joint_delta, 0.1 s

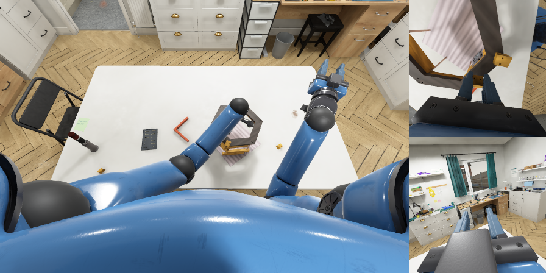R joints 25 0 130 0 -36 0, 557 -439 568, 90 -42 8, -42 -91 0, 40. L joints -42 28 73 -9 -103 106, 485 -98 233, 7 15 -99, -91 41 0, 23. Torso joints 831. Base. Head 0 64. Camera 92 0 975, 44 0 -90, 0 -100 0

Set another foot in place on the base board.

R499500500498500502500 L528484554550491496477 E501500
